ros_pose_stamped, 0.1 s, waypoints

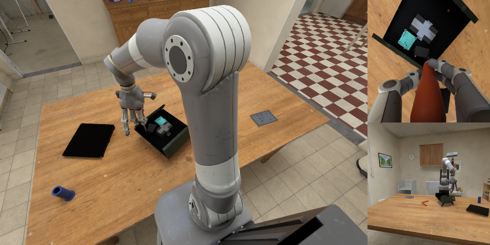R 531 116 211, 0 0 -100, -85 52 0, 18, tips 0 -22 175, 30 7 178, 0 19 177, -30 94 176. Base. Camera 8 125 774, 56 -26 -79, -42 -91 0
pose: {position: {x: 0.5311, y: 0.1164, z: 0.2114}, orientation: {x: -0.488, y: 0.873, z: 0.000, w: 0.000}}
gripper: {position: 0.0180}
thumb: {thumb_x: 0.0000, thumb_y: -0.0223, thumb_z: 0.1751}
index: {index_x: 0.0303, index_y: 0.0072, index_z: 0.1775}
middle: {middle_x: 0.0000, middle_y: 0.0190, middle_z: 0.1770}
ring: {ring_x: -0.0303, ring_y: 0.0940, ring_z: 0.1760}
base: {forward: 0.0000, left: 0.0000, turn_left: 0.000}

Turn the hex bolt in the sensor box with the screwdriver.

pose: {position: {x: 0.5308, y: 0.1161, z: 0.2114}, orientation: {x: -0.481, y: 0.877, z: 0.000, w: 0.003}}
gripper: {position: 0.0042}
thumb: {thumb_x: 0.0000, thumb_y: 0.0016, thumb_z: 0.1650}
index: {index_x: 0.0303, index_y: -0.0056, index_z: 0.1716}
middle: {middle_x: 0.0000, middle_y: -0.0060, middle_z: 0.1660}
ring: {ring_x: -0.0303, ring_y: 0.0941, ring_z: 0.1759}
base: {forward: 0.0003, left: 0.0000, turn_left: 0.000}
